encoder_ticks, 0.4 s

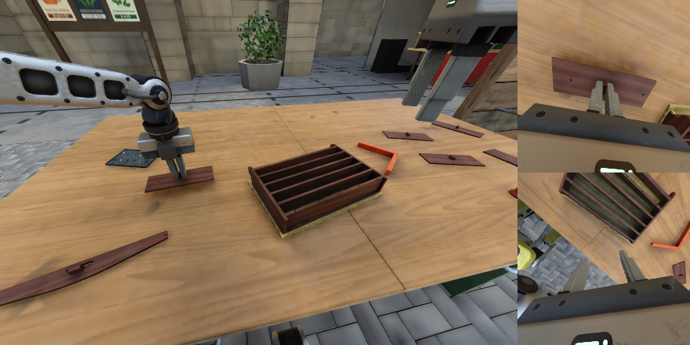R joints 150 61 -112 105 -54 113 -14, 331 -298 1031, 0 0 -100, 87 -50 0, 56. L joints 116 20 -126 78 -59 72 51, 520 124 811, 0 0 -100, 11 -99 0, 7. Torso joints 230. Base. Head -11 39. Camera 124 -17 1113, 76 -15 -63, -19 -98 0
3754,2744,772,3245,1429,3329,1885,56,3372,2270,612,2930,1381,2866,2628,7,230,0,0,2048,1921,2496

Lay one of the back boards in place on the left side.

3754,2744,772,3245,1429,3329,1885,56,3434,2375,640,2950,1372,2960,2415,0,230,0,0,2048,1921,2496
